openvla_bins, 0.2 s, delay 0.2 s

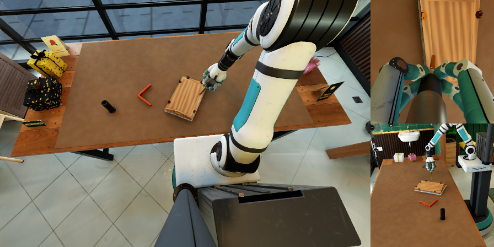R 138 -232 819, -34 38 86, -17 -92 34, 20, tips 0 -22 144, 17 -6 141, 10 12 140, -11 13 142, -19 -7 143. Base. Camera 836, 0 -38 -92

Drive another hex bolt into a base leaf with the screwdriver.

96 129 125 138 118 77 9 128 128 128 128 128 128 128 128 128 128 128 128 128 128 128 128 128 128
